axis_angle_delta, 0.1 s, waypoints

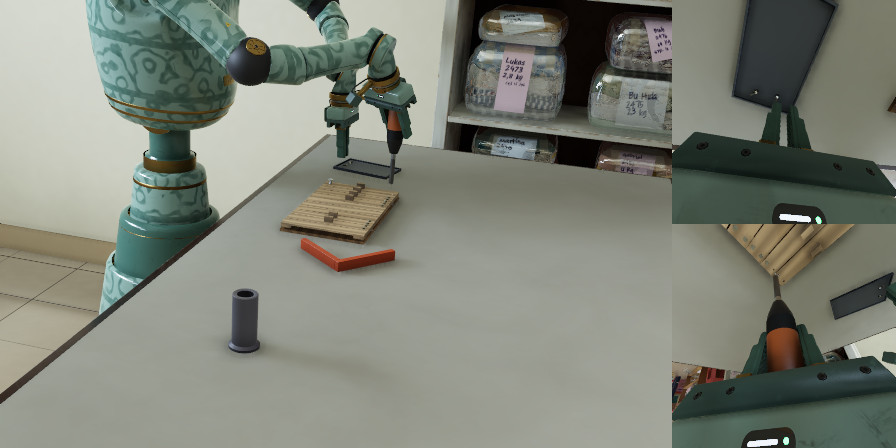R 550 12 171, 22 40 -89, -87 49 0, 37. L 372 222 44, 6 0 -100, -9 -100 0, 10. Base. Camera 902 -1881 643, -23 91 -34, 96 27 6

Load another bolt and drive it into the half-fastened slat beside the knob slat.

right position: 0.0 0.0 -0.8; gripper: 0.0
left position: -0.3 1.3 -0.6; rotation: 0.04 0.99 -0.15 3.3
base: 0.0 -0.1 0.0
